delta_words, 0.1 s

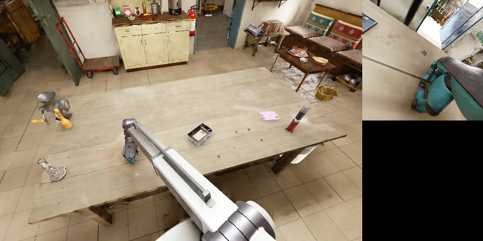R -285 908 516, 0 100 0, -3 0 -100, 10, tips 18 27 104, 18 68 105, 6 36 86, -9 31 78, -18 32 71. Base. Camera 905, 0 73 68, 100 0 0

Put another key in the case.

R down 3 tipaway 0 close 1t500500500i499501502m500500500r500500500l501500500 B500500500
